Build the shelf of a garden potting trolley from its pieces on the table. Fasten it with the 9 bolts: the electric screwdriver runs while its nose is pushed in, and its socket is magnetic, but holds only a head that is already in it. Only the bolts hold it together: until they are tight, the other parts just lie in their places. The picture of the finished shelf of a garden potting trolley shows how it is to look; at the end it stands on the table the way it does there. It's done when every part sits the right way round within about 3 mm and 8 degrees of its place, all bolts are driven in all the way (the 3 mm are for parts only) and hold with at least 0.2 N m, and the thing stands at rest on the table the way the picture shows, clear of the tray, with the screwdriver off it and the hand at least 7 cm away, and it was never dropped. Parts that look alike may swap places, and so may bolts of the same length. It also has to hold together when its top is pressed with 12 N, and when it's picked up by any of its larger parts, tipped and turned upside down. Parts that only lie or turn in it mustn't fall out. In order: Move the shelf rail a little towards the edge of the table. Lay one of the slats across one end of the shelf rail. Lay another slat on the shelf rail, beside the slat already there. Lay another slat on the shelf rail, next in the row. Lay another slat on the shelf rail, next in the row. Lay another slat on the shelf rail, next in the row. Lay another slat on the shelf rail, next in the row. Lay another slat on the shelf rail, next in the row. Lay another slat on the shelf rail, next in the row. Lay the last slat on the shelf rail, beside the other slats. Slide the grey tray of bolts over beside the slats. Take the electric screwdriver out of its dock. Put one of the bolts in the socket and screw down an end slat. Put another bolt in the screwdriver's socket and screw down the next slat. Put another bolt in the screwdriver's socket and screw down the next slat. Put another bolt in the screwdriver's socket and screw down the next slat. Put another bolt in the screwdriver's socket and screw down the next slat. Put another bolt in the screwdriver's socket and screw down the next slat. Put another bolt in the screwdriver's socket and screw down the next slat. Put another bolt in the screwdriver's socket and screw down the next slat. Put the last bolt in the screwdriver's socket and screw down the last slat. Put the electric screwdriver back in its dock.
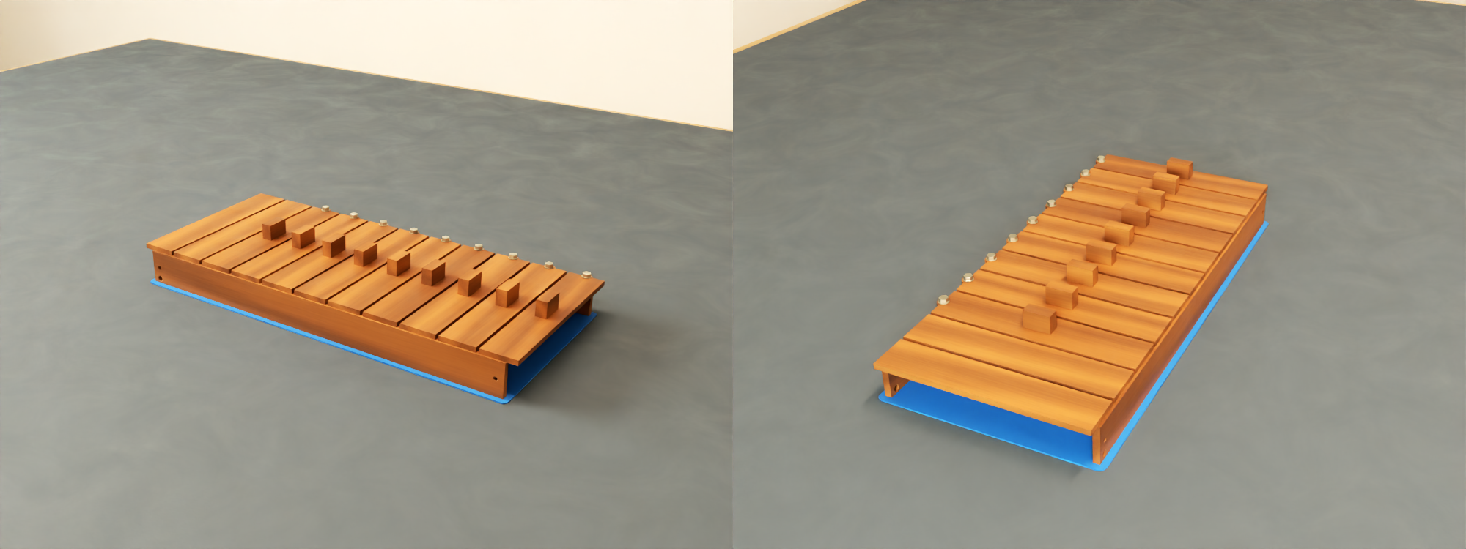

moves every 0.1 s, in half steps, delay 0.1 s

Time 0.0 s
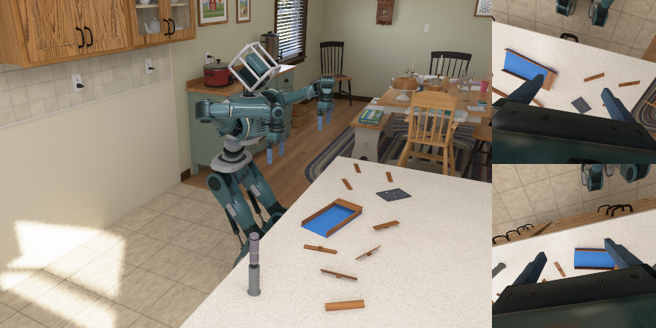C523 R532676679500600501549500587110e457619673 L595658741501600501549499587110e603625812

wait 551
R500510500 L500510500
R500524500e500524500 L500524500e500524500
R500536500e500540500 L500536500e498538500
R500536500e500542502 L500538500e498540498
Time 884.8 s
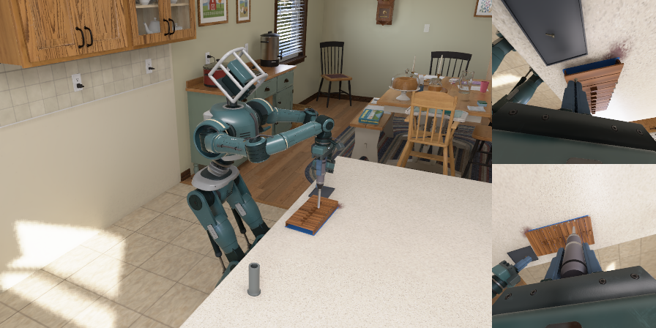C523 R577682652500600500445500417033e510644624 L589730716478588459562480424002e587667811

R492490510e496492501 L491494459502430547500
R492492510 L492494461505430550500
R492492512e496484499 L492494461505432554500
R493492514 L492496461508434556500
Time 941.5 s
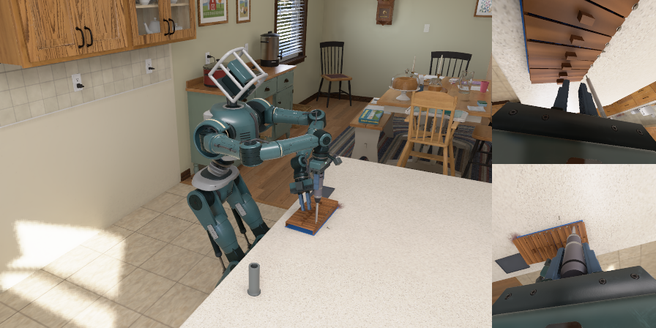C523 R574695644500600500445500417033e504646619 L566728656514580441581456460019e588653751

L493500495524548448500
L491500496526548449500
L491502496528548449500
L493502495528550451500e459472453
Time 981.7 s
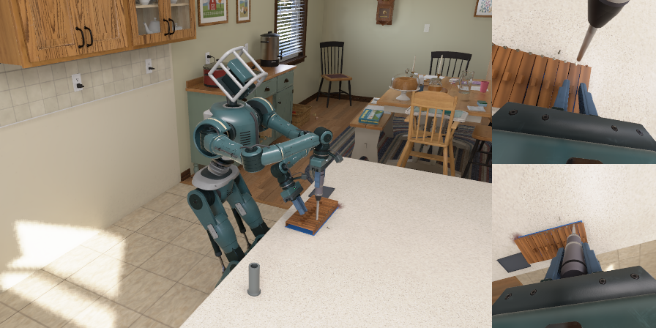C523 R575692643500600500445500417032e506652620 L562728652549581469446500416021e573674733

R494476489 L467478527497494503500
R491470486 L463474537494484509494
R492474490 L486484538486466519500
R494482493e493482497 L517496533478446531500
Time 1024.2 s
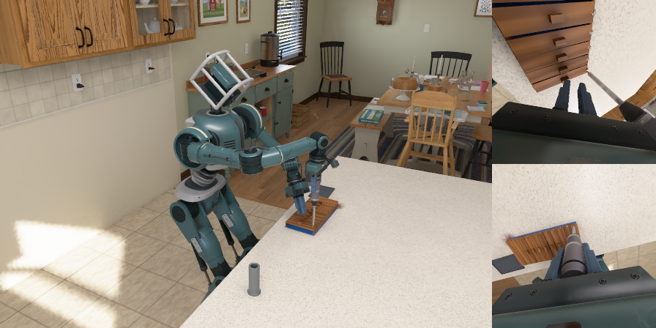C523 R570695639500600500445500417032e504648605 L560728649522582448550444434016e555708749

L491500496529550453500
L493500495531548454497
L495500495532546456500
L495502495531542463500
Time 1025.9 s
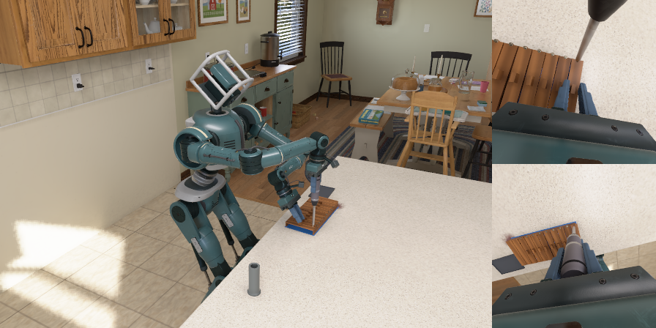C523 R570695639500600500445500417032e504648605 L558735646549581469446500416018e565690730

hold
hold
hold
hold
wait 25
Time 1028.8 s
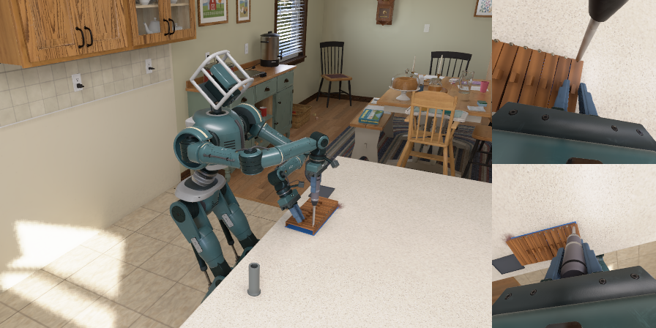C523 R570695639500600500445500417032e504648605 L558735646549581469446500416018e565690730

hold
hold
hold
hold
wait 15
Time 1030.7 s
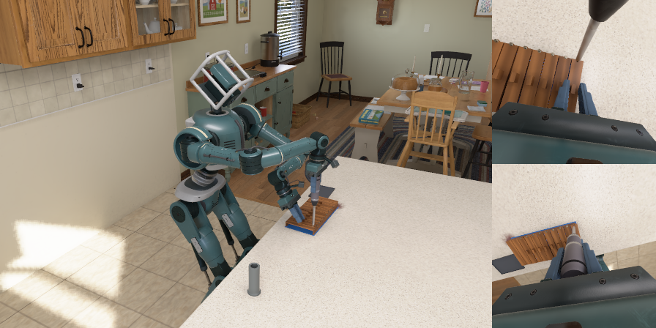C523 R570695639500600500445500417032e504648605 L558735646549581469446500416018e565690730

hold
hold
hold
hold
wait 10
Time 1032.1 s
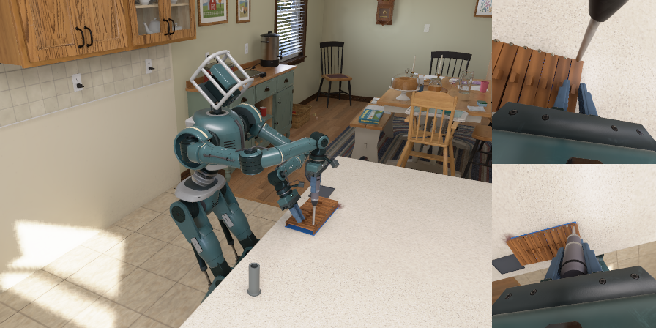C523 R570695639500600500445500417032e504648605 L558735646549581469446500416018e565690730

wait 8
R502500498
R505500495
R507502492 L500504500
R505502495 L500508500
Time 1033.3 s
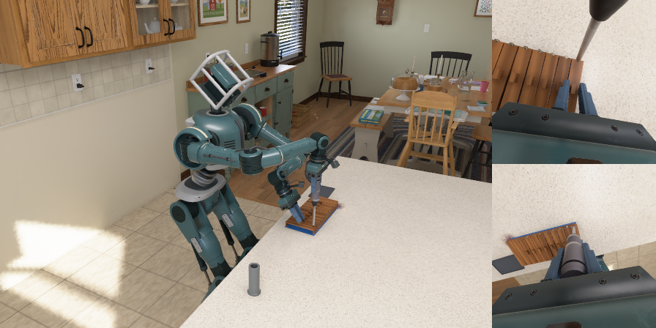C523 R571696638500600500445500417032e504648605 L558735646549581469446500416018e565690730

R503502497 L500510500
R502502500 L500508500
L500508500
R500502500 L498508500
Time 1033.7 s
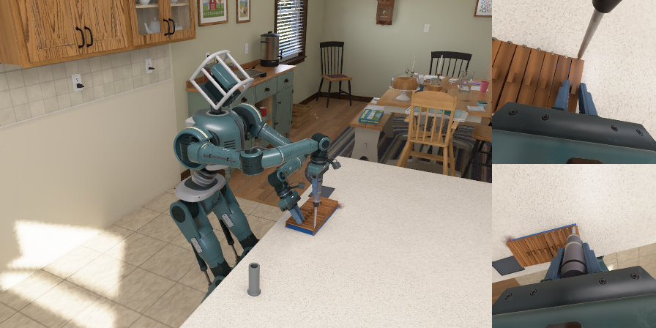C523 R572696637500600500445500416032e504648605 L558737646549581469446500416018e565690730

L498506500
R500502498 L498504500
hold
hold
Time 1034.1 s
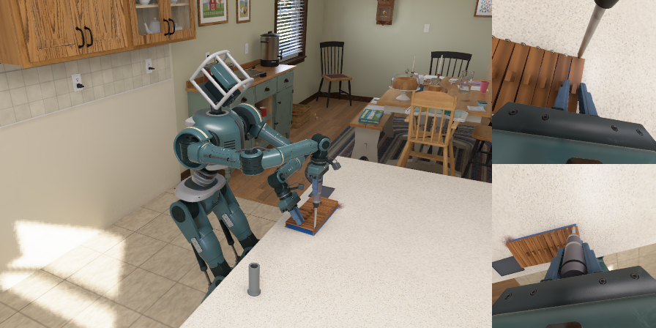C523 R572697637500600500445500416032e504649605 L558738646549581469446500416018e564691730

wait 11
R500498500
R498496500
hold
R498494502 L500500500
R498496502
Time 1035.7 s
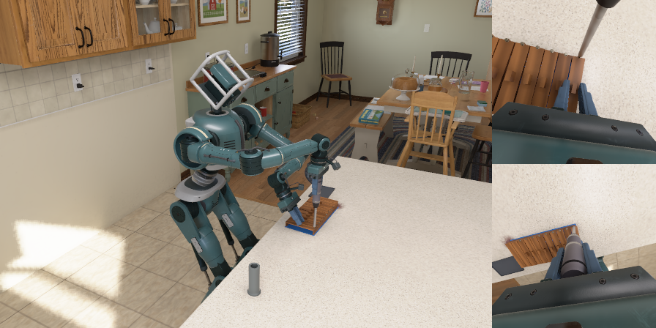C523 R571697637500600500445500417032e504649605 L558738646549581469446500416018e564691730

R498500502
R500504500
R500504500
hold
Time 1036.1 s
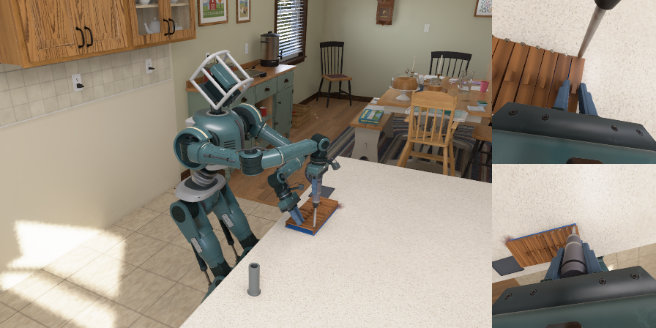C523 R571697638500600500445500416032e504649605 L558738646549581469446500416018e564691730

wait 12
R500500500
R500496500
hold
R502496500
hold
R502498500
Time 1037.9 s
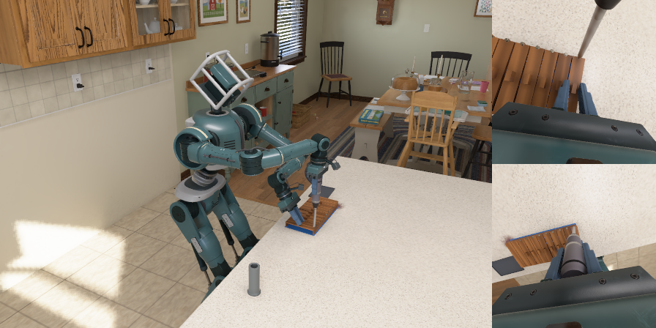C523 R571697637500600500445500417032e504649605 L558738646549581469446500416018e564691730

R500500498
R500502498
R500502500
hold
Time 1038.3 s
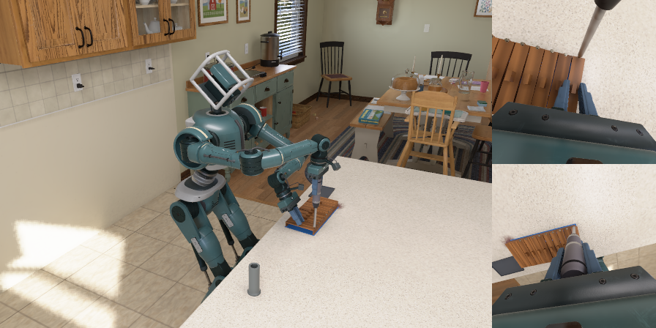C523 R571697637500600500445500417032e504649605 L558738646549581469446500416018e564691730

hold
hold
hold
R500498500
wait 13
R498500500
R498502500
R498504500
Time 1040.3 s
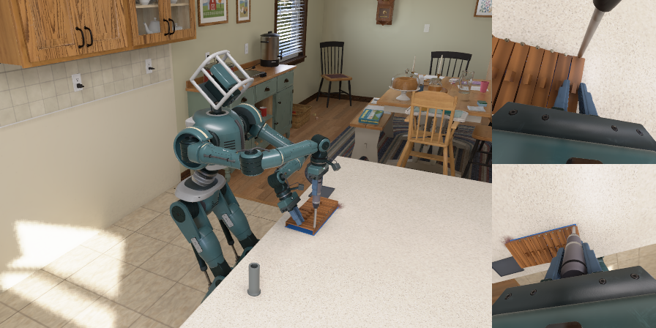C523 R571698637500600500445500416032e504649605 L558738646549581469446500416018e564691730

hold
R500502500
hold
R500500500
hold
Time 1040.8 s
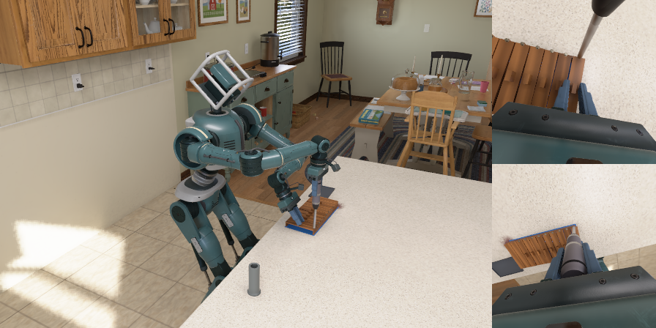C523 R571699637500600500445500416032e504650605 L558738646549581469446500416018e564691730

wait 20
R500502500 L500500500500500500482
R500504500
R500506500
hold
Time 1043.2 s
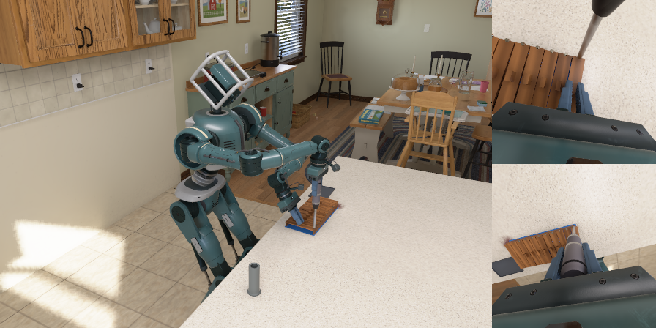C523 R571699637500600500445500417032e504650605 L558738646549581468446500416007e564691730

R500506500 L500504500
R500508500 L500508500
L500512500
hold
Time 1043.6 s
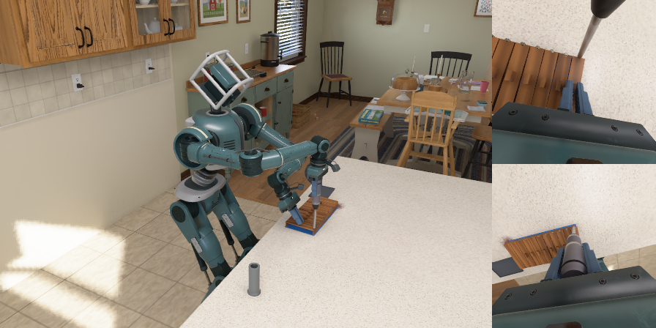C523 R571699637500600500445500417032e504650605 L558738646549581468446500416007e564691730

hold
hold
R500510500
hold
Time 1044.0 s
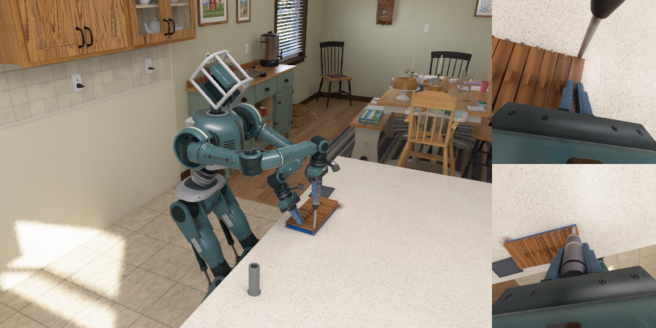C523 R571699637500600500445500416032e504650605 L558738646549581468446500416007e564691730

R500510500
R502510498
hold
hold
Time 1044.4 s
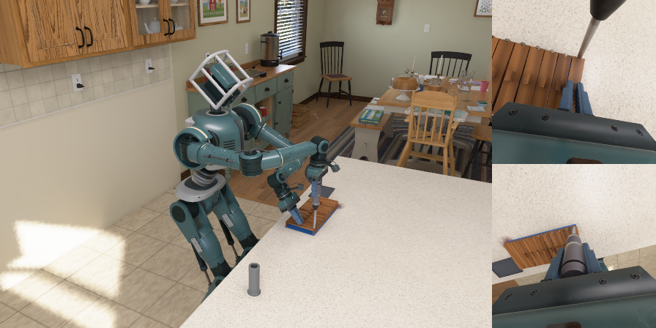C523 R571700637500600500445500416032e504650605 L558738646549581468446500416007e564691730

R500508500
hold
hold
hold
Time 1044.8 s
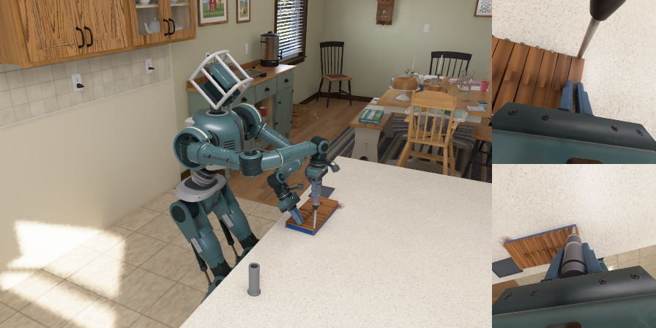C523 R571700638500600500445500416032e504650605 L558738646549581468446500416007e564691730

hold
hold
R502510500
hold
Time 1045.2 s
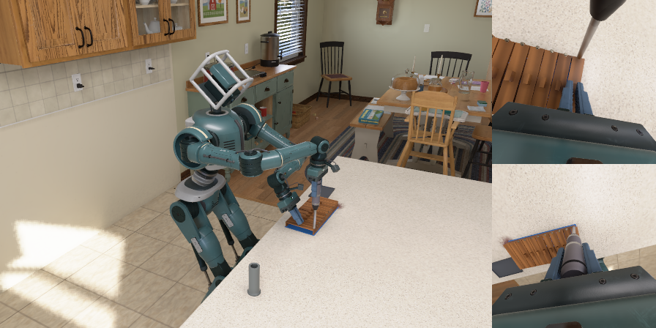C523 R571700637500600500445500416032e504650605 L558738646549581468446500416007e564691730

R500508500
L500514500
R500508498
L500512500
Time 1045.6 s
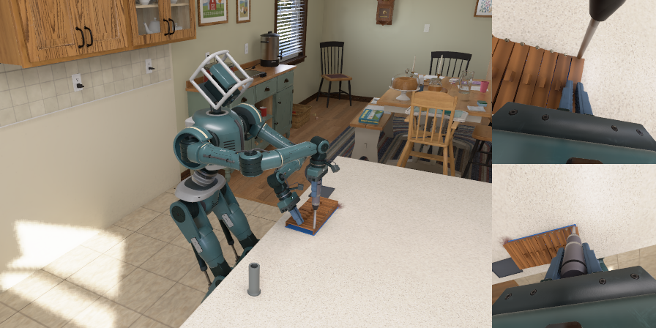C523 R571700638500600500445500416032e504650605 L558738645549581468446500416007e564691730

hold
hold
R502510500
hold
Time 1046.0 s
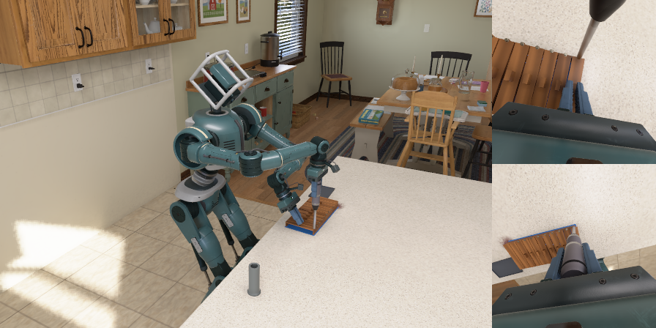C523 R571700637500600500445500416032e504650604 L558738645549581468446500416007e564691730

hold
hold
hold
hold
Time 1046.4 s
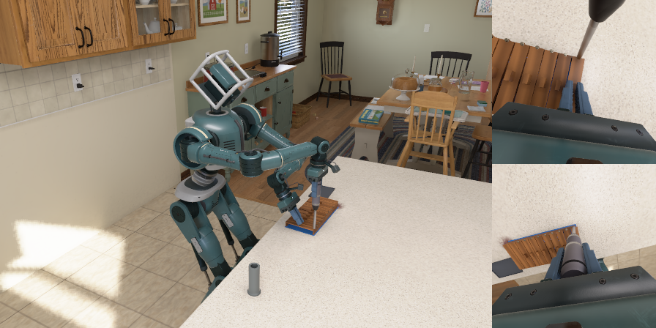C523 R571700637500600500445500416032e504650605 L558738645549581468446500416007e564691730

hold
hold
hold
R500510500
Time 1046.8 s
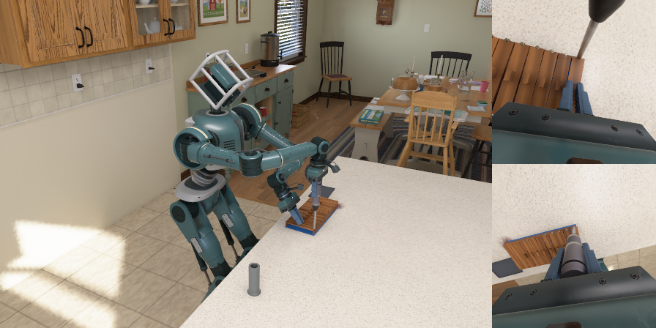C523 R571700637500600500445500416032e504650605 L558738645549581468446500416007e564691730

hold
hold
hold
hold
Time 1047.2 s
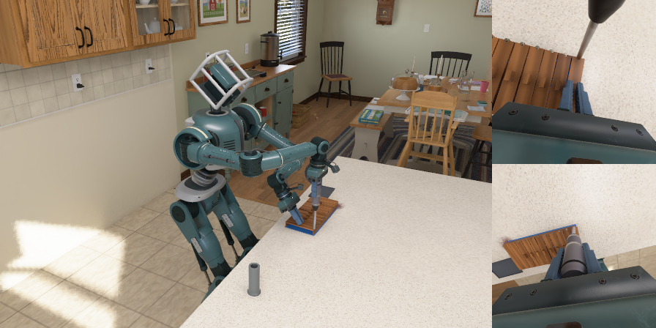C523 R571700638500600500445500416032e504650605 L558738645549581468446500416007e564691730

hold
hold
hold
R502510498
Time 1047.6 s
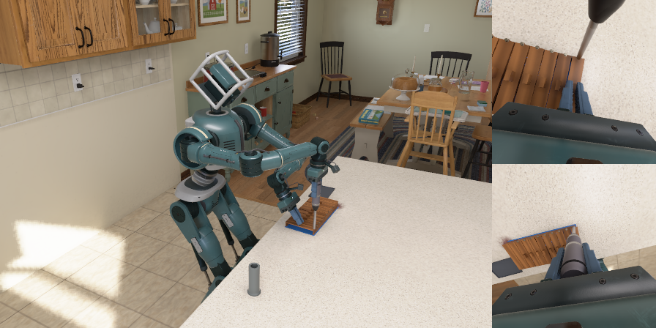C523 R571700638500600500445500416032e504650605 L558738645549581468446500416007e564691730

hold
hold
R500508500
hold
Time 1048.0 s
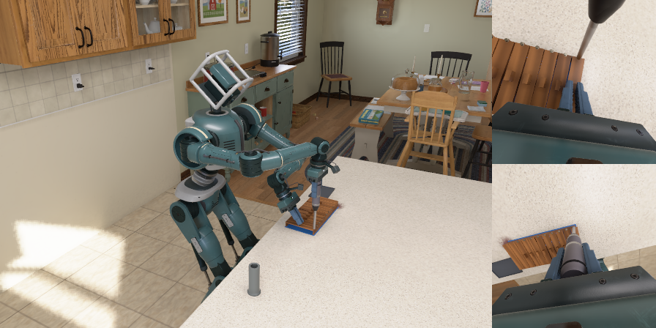C523 R571701637500600500445500416032e504651605 L558738645549581468446500416007e564691730

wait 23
R502504500
R500498500
R500490500
R500480498
